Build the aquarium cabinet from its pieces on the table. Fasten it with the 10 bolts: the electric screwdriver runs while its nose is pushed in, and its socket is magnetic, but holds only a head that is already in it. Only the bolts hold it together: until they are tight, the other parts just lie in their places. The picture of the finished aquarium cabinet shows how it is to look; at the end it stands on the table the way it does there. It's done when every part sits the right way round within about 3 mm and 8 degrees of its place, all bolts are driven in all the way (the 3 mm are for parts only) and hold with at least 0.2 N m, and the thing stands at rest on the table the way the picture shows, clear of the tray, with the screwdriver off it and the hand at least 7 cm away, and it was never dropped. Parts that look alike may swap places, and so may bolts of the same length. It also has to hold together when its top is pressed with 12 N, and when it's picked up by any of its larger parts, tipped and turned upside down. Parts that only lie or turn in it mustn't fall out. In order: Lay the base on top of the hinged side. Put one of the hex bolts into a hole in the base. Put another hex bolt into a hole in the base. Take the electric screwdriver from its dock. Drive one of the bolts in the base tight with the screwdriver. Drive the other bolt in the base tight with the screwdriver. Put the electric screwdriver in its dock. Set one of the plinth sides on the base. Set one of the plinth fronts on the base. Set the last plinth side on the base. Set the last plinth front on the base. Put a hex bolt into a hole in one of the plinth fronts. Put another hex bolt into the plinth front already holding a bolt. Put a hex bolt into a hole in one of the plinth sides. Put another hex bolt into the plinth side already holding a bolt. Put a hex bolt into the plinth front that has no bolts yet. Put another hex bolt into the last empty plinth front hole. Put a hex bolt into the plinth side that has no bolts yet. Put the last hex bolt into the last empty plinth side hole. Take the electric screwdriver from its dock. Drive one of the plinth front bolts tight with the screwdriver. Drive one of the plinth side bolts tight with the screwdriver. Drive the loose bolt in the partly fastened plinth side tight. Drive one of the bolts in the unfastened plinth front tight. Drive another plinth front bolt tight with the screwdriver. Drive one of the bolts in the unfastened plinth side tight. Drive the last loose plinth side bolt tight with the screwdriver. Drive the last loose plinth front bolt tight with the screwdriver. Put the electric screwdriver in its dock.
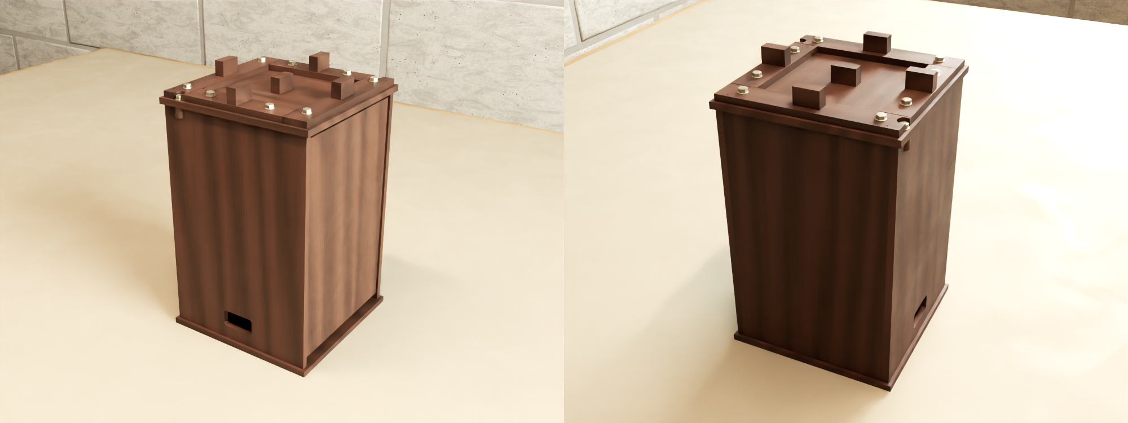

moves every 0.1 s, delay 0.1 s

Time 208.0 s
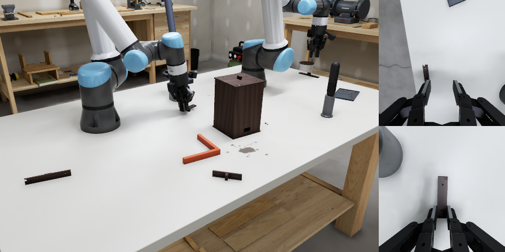C524 R492628581514598516574500433018 L666603700499600499419499442044

L506513535501497499500
L504511523
L502508512501499500500
L502504505
hold
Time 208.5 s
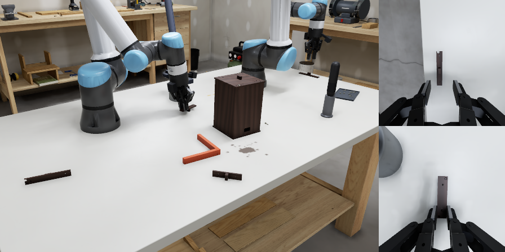C524 R492628581514598515574500433018 L669609716500600500422500438044

hold
hold
hold
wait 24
L500502500
L501506501
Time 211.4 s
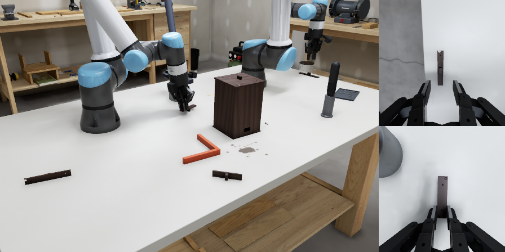C524 R492628581514598515574500433018 L669609716500600500422500438044

L501513501500500500482
L501522502500501500500
L501529503
L502531503
L502530502
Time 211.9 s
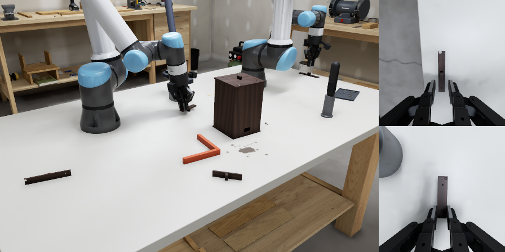C524 R492628581514598515574500433018 L670620718500600500421500439026

L500523500
L500514500
L500508500
L500504500
L500502500
